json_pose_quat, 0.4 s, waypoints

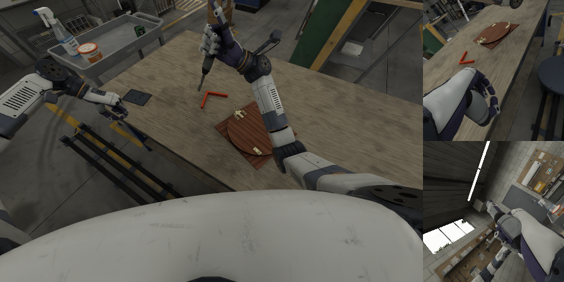R 527 -35 428, -53 76 37, 84 42 34, 0, tips 68 94 80, 22 36 66, 6 32 59, -11 29 56, -27 36 68. L 530 316 143, -22 -6 -97, -15 99 -3, 0, tips 17 -37 107, 18 -57 108, 6 -43 74, -10 -40 66, -21 -39 59. Base. Camera 116 -8 609, 49 -6 -87, -13 -99 0
{"right": {"position": [0.527, -0.035, 0.428], "rotation": [0.651, -0.164, -0.537, -0.511], "gripper": 0.000, "thumb": [0.068, 0.094, 0.080], "index": [0.022, 0.036, 0.066], "middle": [0.006, 0.032, 0.059], "ring": [-0.011, 0.029, 0.056], "little": [-0.027, 0.036, 0.068]}, "left": {"position": [0.530, 0.316, 0.143], "rotation": [0.113, 0.075, -0.991, 0.022], "gripper": 0.000, "thumb": [0.017, -0.037, 0.107], "index": [0.018, -0.057, 0.108], "middle": [0.006, -0.043, 0.074], "ring": [-0.010, -0.040, 0.066], "little": [-0.021, -0.039, 0.059]}, "base": [0.000, 0.000, 0.000]}

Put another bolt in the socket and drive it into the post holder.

{"right": {"position": [0.527, -0.036, 0.428], "rotation": [0.649, -0.165, -0.539, -0.511], "thumb": [0.064, 0.096, 0.080], "index": [0.022, 0.037, 0.063], "middle": [0.005, 0.036, 0.056], "ring": [-0.011, 0.031, 0.052], "little": [-0.027, 0.037, 0.065]}, "left": {"position": [0.529, 0.321, 0.142], "rotation": [0.113, 0.062, -0.992, 0.016], "thumb": [0.017, -0.038, 0.107]}}
